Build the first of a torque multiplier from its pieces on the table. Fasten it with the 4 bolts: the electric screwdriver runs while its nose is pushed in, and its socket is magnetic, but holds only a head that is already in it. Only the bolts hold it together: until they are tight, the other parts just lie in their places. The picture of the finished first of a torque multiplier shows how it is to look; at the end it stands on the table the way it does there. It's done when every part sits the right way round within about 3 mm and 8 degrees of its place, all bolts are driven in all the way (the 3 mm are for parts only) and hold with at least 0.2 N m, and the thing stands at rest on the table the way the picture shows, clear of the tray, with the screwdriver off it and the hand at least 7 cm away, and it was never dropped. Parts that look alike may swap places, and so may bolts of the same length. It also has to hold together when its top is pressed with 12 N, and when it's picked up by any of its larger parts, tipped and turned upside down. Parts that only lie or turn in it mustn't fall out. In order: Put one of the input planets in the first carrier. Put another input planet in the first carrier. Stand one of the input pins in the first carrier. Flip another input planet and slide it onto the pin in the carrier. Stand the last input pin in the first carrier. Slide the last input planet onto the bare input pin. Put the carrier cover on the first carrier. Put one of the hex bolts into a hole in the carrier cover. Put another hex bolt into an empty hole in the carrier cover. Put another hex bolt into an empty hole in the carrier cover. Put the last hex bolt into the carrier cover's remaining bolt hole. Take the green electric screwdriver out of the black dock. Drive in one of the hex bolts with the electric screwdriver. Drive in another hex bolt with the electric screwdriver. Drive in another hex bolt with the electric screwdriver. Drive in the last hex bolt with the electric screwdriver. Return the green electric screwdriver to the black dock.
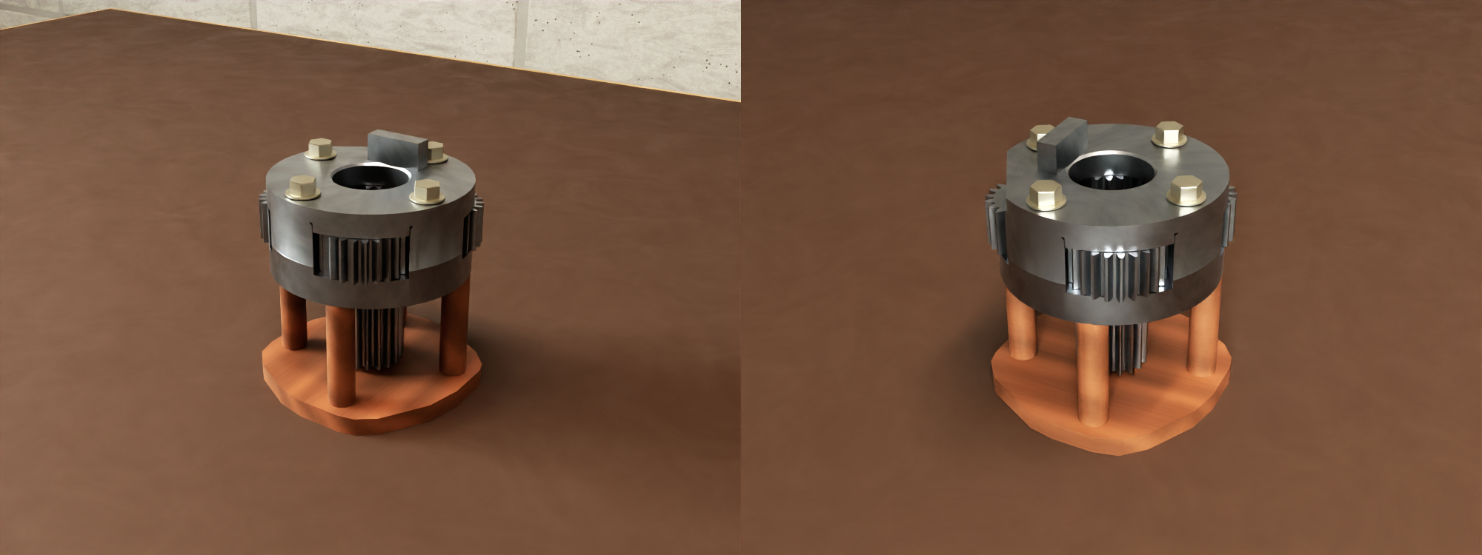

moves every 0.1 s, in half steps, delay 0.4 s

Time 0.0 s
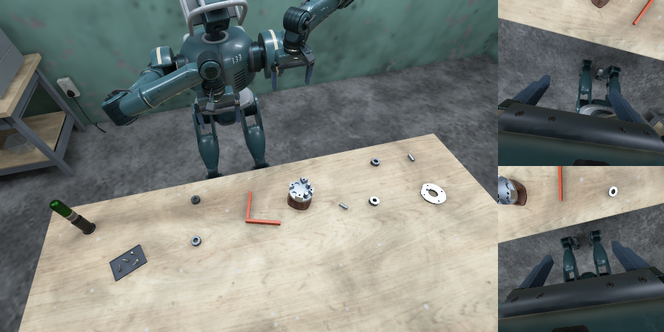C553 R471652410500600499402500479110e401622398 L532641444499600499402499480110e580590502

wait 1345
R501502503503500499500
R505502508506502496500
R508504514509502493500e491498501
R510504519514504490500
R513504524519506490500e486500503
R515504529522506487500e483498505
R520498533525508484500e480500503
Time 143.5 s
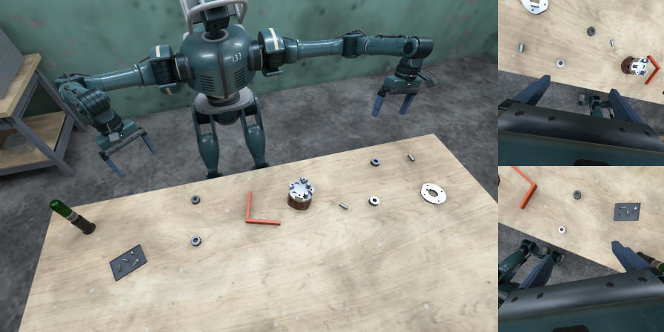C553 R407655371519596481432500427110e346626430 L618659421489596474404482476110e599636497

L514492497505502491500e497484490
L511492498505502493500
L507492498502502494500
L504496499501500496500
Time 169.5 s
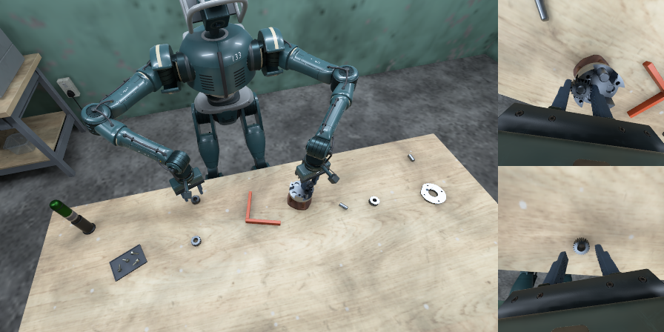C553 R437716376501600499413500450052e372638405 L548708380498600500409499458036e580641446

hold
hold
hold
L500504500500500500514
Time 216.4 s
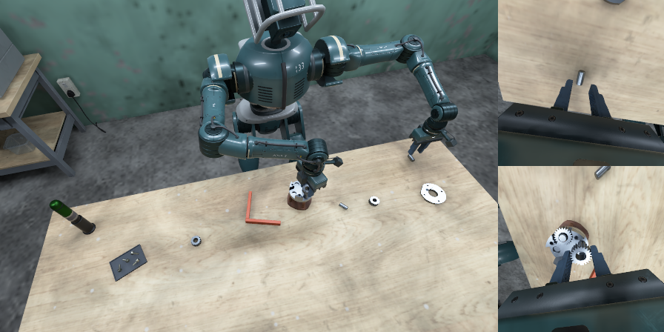C553 R545700370501600501542500409035e471636376 L666717424498600499402498482032e653641495

R500512500
R498512499
R499512502e502498501
R500510500 Le500500500
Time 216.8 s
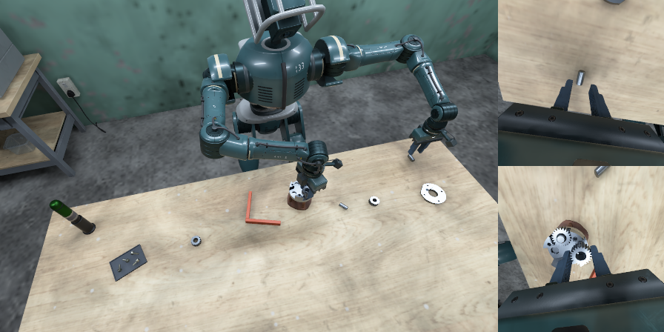C553 R545702369500600500542500409035e471637376 L666717424498600499402498482032e653641495

R500508500
R500510500
R500512500
R500510500
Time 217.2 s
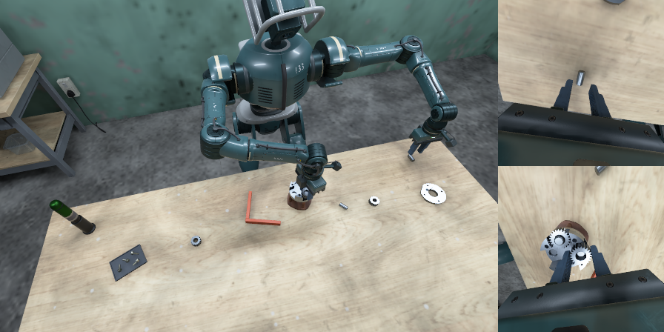C553 R545705369500600500542500409035e472637376 L666717424498600499402498482032e653642495

R500510500
R500510500
R501510498
hold
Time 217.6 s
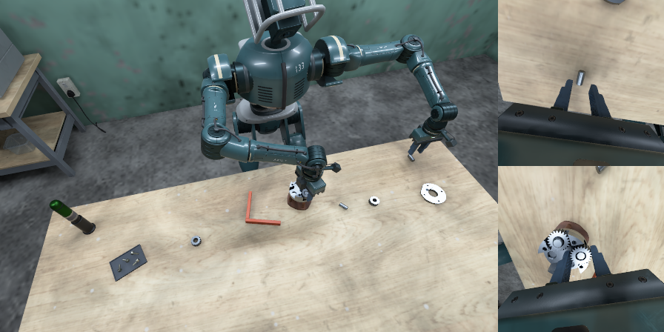C553 R545707369500600500542500409035e472638376 L666717424498600499402498482032e653641495

R500504500
hold
hold
hold
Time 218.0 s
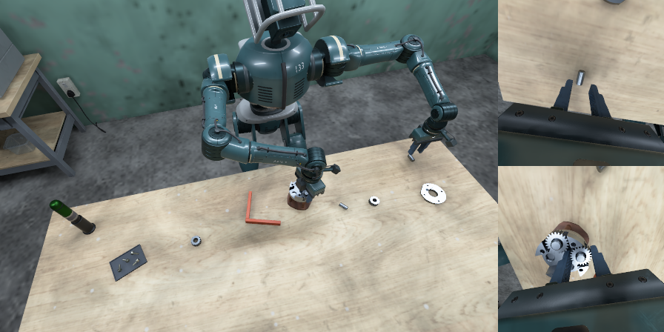C553 R545709369500600500542500409035e472639376 L666717424498600499402498482032e653641495

R500504500500500500514
R501502498500500500507
R501500498
R500496500
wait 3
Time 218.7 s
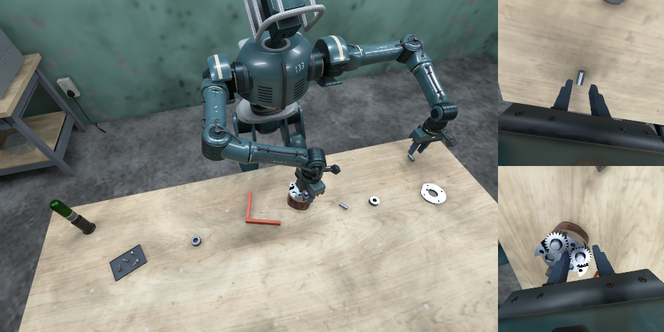C553 R545709369500600500542500409042e472639376 L666717424498600499402498482032e653641495

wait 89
R500494500 L502506494
R500482500 L505518487
R500464500 L504530484
R500446500 L502538488
R500444500 L503538492
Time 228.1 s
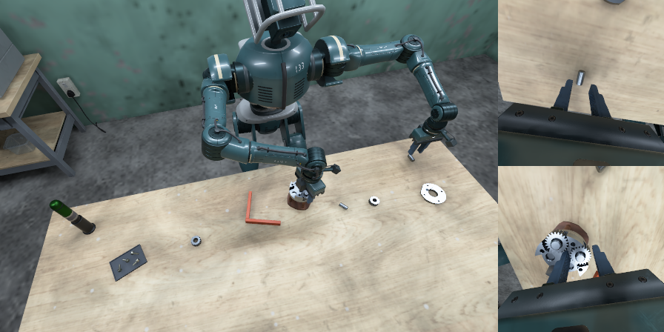C553 R545708369500600500542500409042e472638376 L666717424498600499402498482032e653641494

R502460501 L501530496
R502478501 L501518498
R500492500 L500506500
hold
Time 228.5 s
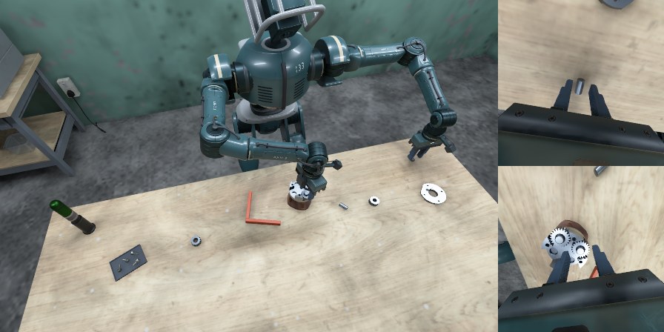C553 R545699369501600500542500409042e471634376 L667724421498600500402498482032e654642489

L500500500501500498468
hold
hold
hold
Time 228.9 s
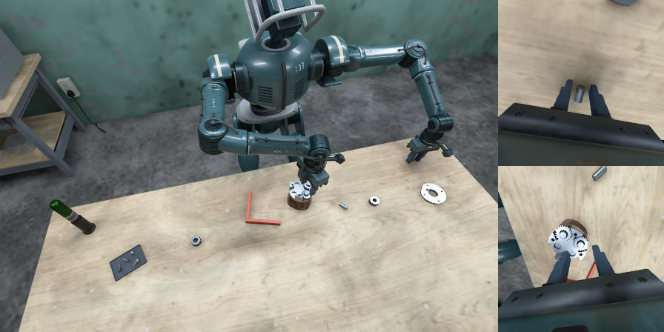C553 R546695369501600500542500409042e471632376 L667727421498600500402498482032e654642488

hold
hold
hold
hold
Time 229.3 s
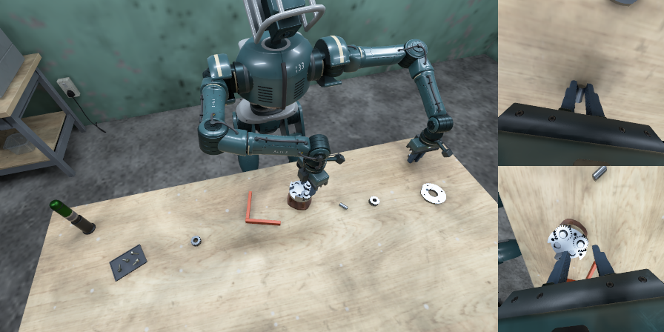C553 R545695369500600500542500409042e471632376 L667727421499600500402499482016e654642488

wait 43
R500500500500500500490 L500498500
R498498499499504496500 L500488500
R496496501500512489500 L501476498
R491492501501526479500 L493452495499498502500
R487488500502538467500 L484430492497494501500
R483484500504546459500 L464424482496486501500
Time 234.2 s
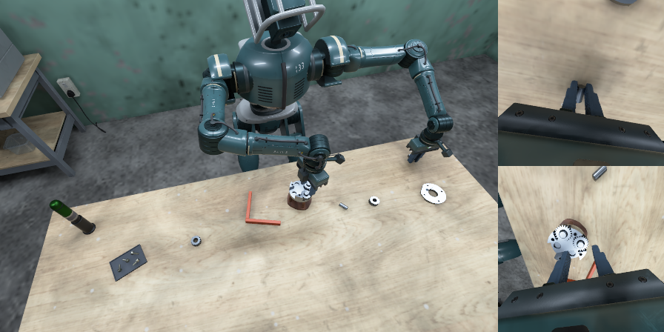C553 R546695369501600500542500409033e470632376 L667727421499600500402499482015e654642488

R479484499510550455500 L441434470496480501500
R479482499517550453500e398524522 L425446462496474501500
R479480499522548453500 L415456458493470502500
R481478499524548451500 L415460458492470504500
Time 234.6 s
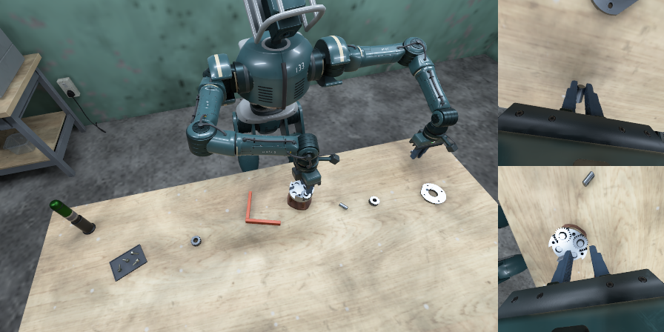C553 R543693369520598498520494402032e455635376 L665715419499600498402498478015e654641492

R479478499529546451500 L413462459492470504500
R479478499532540452500 L413460458492470504500
R478476501535538451500 L415460458492470505500
R478474501539534451500 L415460458492470505500e502486448
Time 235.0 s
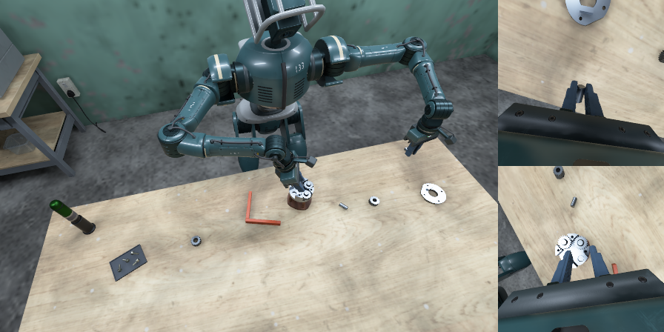C553 R538689369553585496481508402032e433642383 L647703411499600493409496459015e654640487

R476474502542530449500 L415458458492470505500
R475474499544526450500 L415458458492470505500
R475476499548522451500 L415456458493470506500e491482431
R479474499548516451500 L415454458493470508500
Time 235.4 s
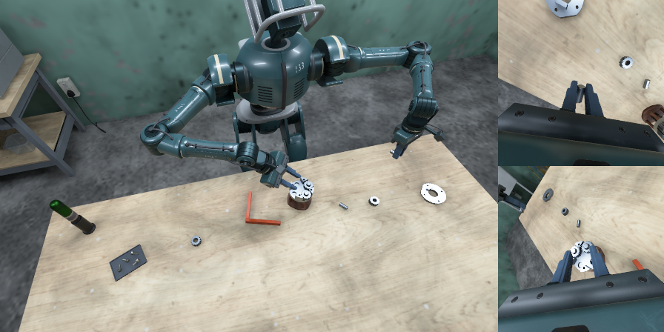C553 R533683369579560494461543419032e416649394 L628694401499599487421491439015e655639477

R483474500548512450500 L415456458491470507500
R507476498544508456500 L413462458491470507500
R536482496536504464500e534578506 L414468456493470508500e468474420
R544488497521502478500 L413476453493470508500
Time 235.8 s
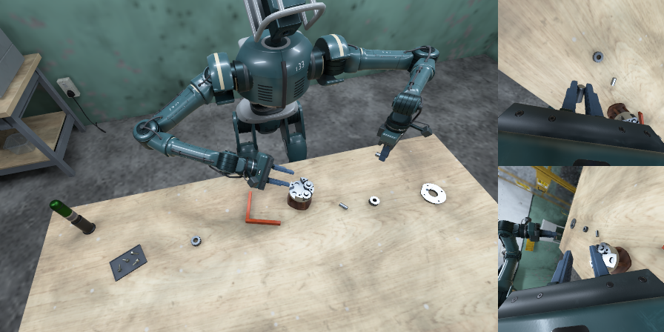C553 R528678369595529493472580448032e407659406 L609684391499598480437484424015e653635461

R534496500507500492500 L408480454492470510500
R519498501e516516491 L408488455490472509500
L408496456490472509500e443484424
L404498459492472510500
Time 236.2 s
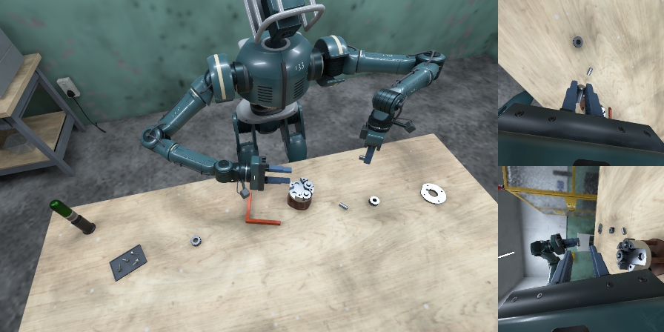C553 R531673368600502492497597477032e412674408 L590676381499597474458476413015e646630443

L402498464494476511500
L405500474495482507500
L409500486496488505500e433490450
L432500494
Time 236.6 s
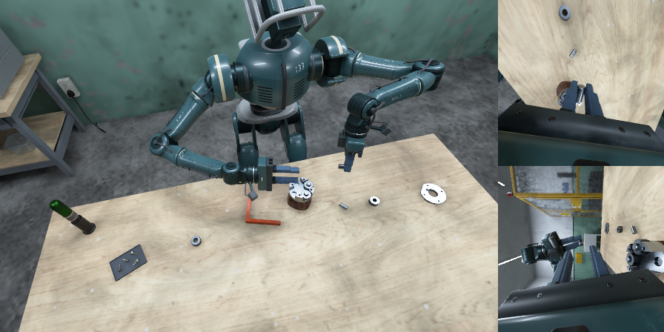C553 R535673368600500493498597477032e414675408 L566674370499594467482468407015e633626425

L460500500
L482500502
hold
L500500500
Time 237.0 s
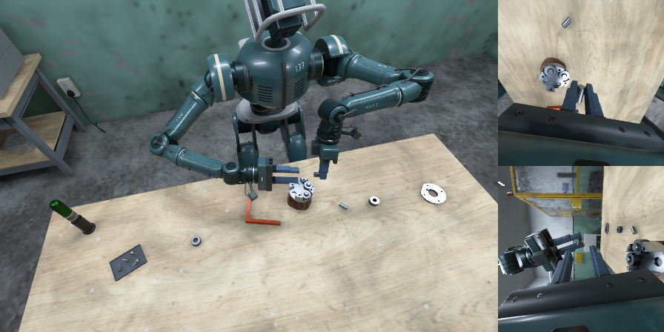C553 R535673368600500493498597477032e414676407 L548674366498594465493465407015e619625414

hold
hold
hold
hold
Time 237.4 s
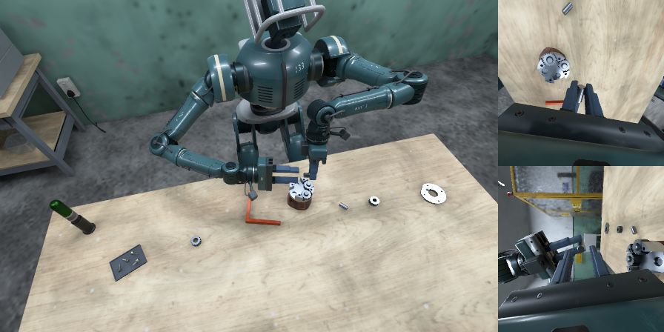C553 R535673368600500493498597477032e414676407 L545674366498594465493465407015e617625413

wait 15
R504500499
R511500500501500498500
R519500501
R526502499
R526500499
R522500497
R515500499
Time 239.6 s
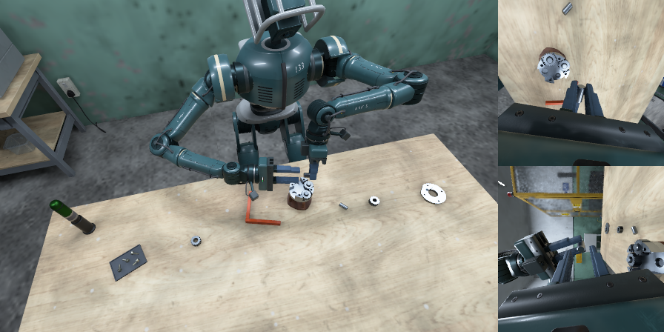C553 R536673368600499493499597478032e416677406 L545674366498594465493465407015e617625413

R508500501
hold
hold
R500500500500500500468
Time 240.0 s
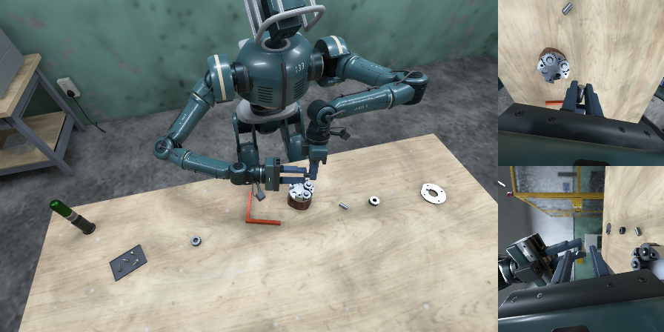C553 R542673368600499493499597478032e419677403 L545674366498594465493465407015e617625413

hold
hold
hold
hold
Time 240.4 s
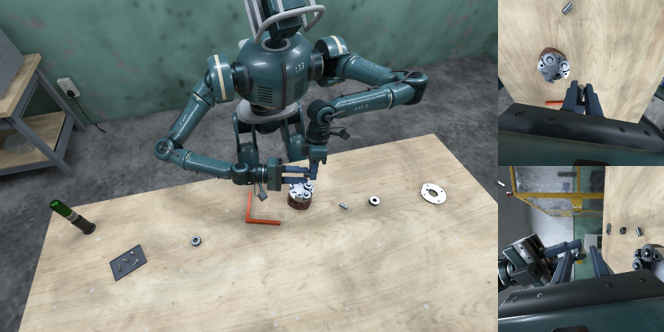C553 R542673368600499493499597478028e419677403 L545674366498594465493465407015e617625413

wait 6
L500500500500500500515
L500500500500500500514
hold
hold
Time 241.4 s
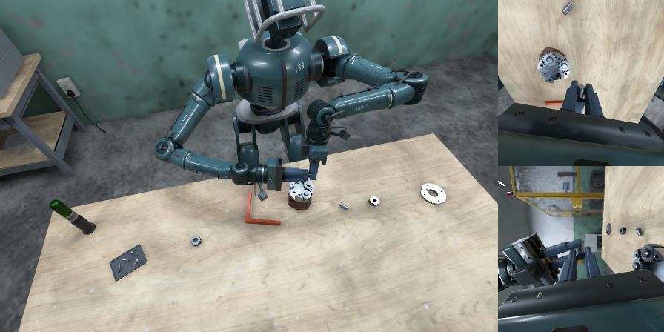C553 R542673368600499493499597478015e419677403 L545674366498594465493465407015e617625413

hold
hold
hold
hold
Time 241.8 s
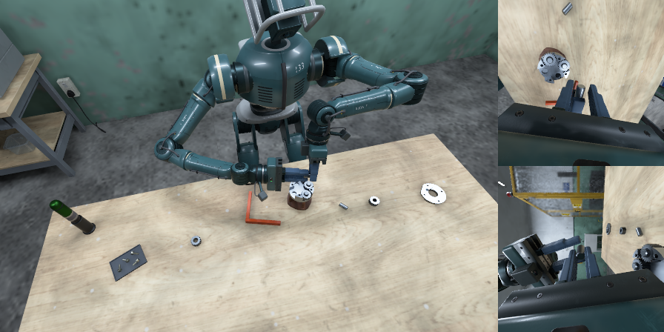C553 R542673368600500493499597478015e419677403 L545674366498594465493465407029e617625413

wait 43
R496500499 L500496500
R487500500 L501486504
R473500503499500502500 L503472510
R454504504499500508500 L517458519501504498500
R444508507498498518500 L538460525505510498523
R461514507497498533500 L560498518508516495500
R487522506494498545500 L579540505512520491500e553522534
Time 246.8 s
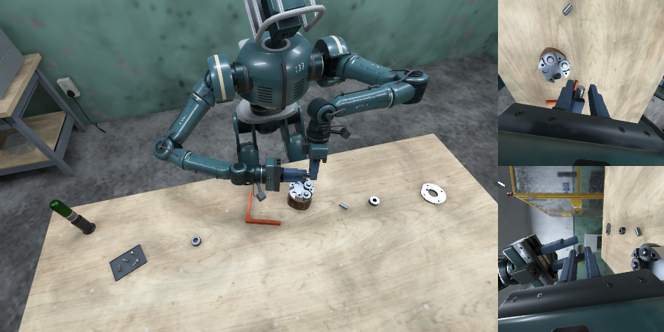C553 R539673368600500492498597478015e417676405 L545671367498594465493465407029e618623413

R501524503495498549500e504412459 L587560500514522492500
R507524505497496550500 L585560499513522494500
R509524505496496552500 L584560499513522494500
R508522503494496551500 L584560499513522494500
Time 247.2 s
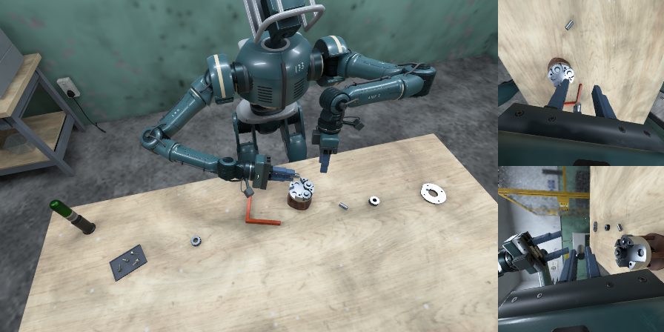C553 R531676369597523493476594475015e409661404 L558670371498595470481471406052e627624420

R508522503497496550500 L585562499513524494500
R508520503497496550500 L585562499512524496500e529524536
R505520504497494550500e566456454 L584560499512522496500
R505518504499494551500 L584558499512522496500
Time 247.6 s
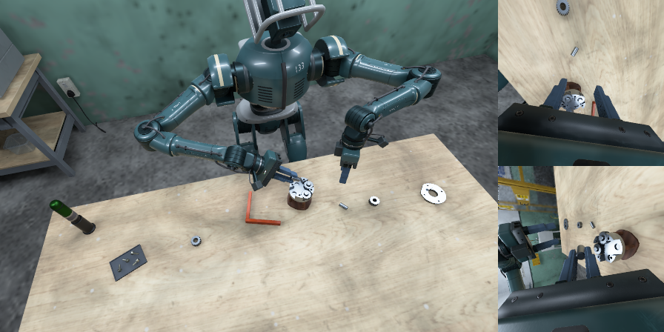C553 R533682370581558495443577470015e416648394 L576684371498598480463481409052e637633428

R504518506499492551500 L584558499511524498500
R504518506499492549500 L581562500511522498500
R502516505499492549500 L568564499510520497500
R502518505500492547500 L552562498507516498500
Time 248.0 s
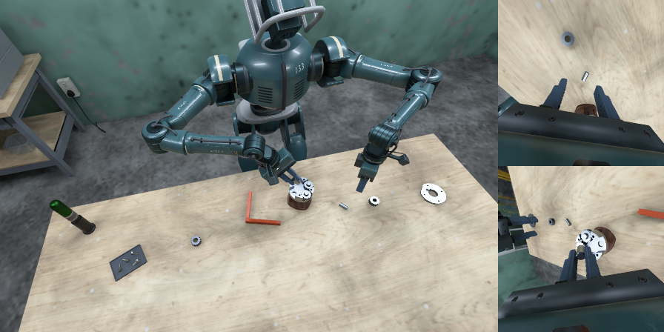C553 R534686371554584496420549466015e430638384 L595697371499600490447491416052e642638435

R502528505501492543500 L530548498
R503534503501494537500 L511532500501502498500
R501532503501496522500e546496496 L502514501
R499526502
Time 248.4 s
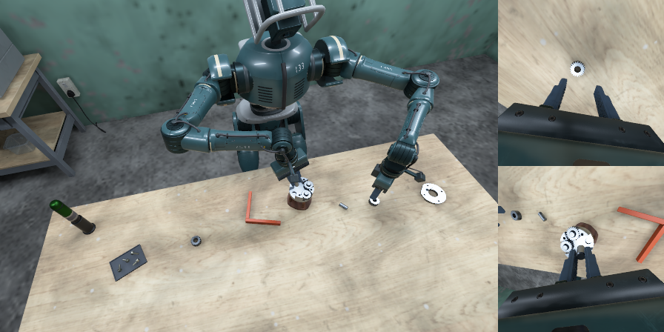C553 R534690372519598498410517460015e450632378 L611712371499600498435498424052e644643438

R500512500500500500500
L498500499
hold
hold
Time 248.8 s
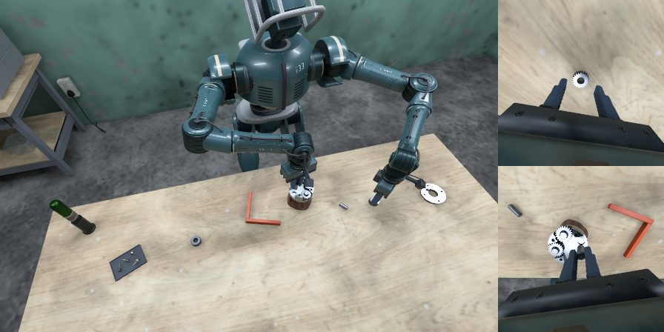C553 R535697373501600499410500457015e460631376 L612716371499600499434499425052e644645438

hold
hold
hold
hold
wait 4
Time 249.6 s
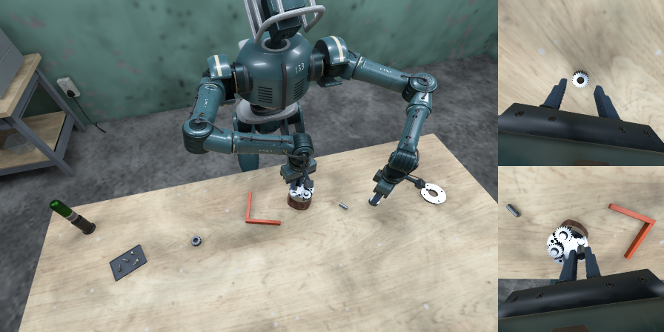C553 R535697373501600499410501457015e460631376 L612716371499600499434499425052e644645438

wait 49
R499504502
R499510502
R500512500
R500512500
R500512500499500502500
R500510500
R500510500
R498510499
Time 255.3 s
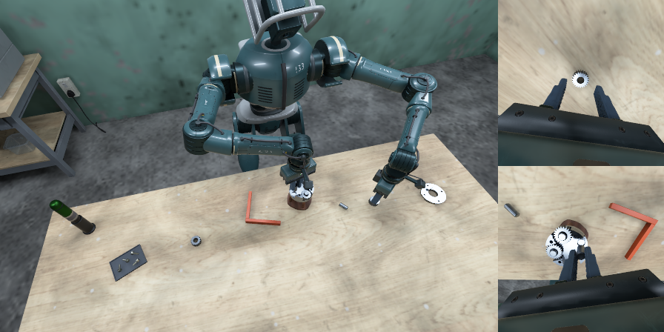C553 R535699373501600499410501457015e461632376 L612716371499600499434499425052e644645438

R498510499
R500510500
R500512500
R500512500
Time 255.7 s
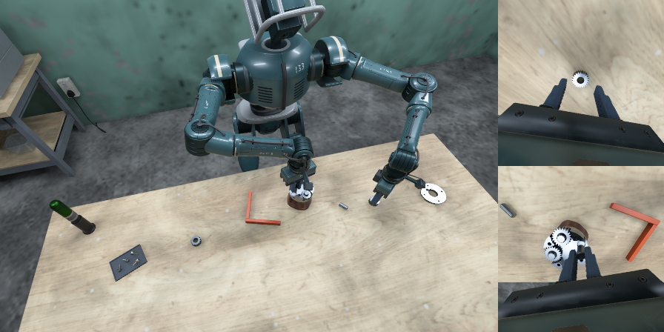C553 R535702373500600499410500457015e461634376 L612716371499600499434499425052e644645438

R500510500
R500510500
R500512500
R500512500
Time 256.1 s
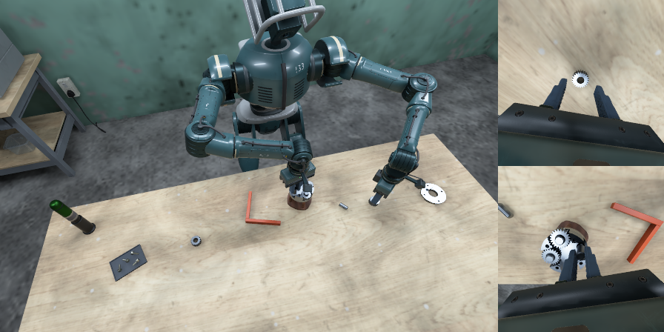C553 R534704373500600499409500457015e461635376 L612716371499600499434499425052e644645438

R500510500
hold
hold
hold
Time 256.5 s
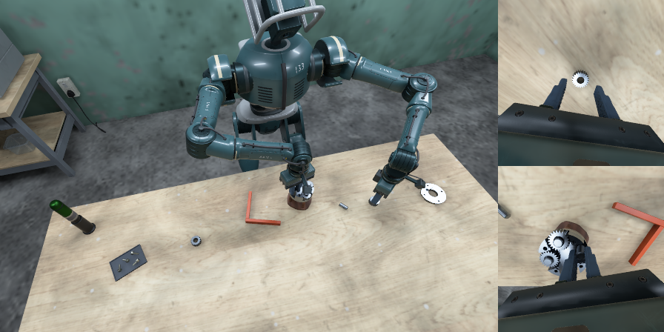C553 R535707373500600499410500457015e461636376 L612716371499600499434499425052e644645438

hold
R500506500500500500515
R500504500500500500510
R500500500
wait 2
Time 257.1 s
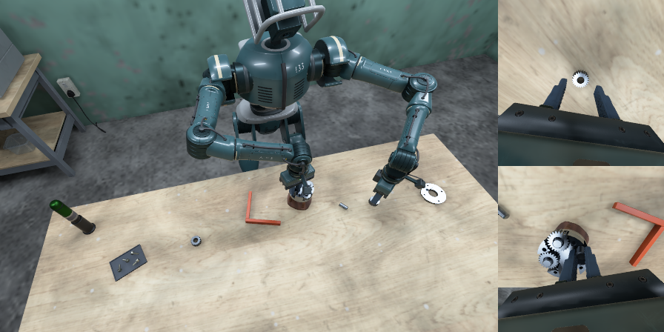C553 R535707373500600499409500457015e461637376 L612716371499600499434499425052e644645438

hold
hold
hold
hold
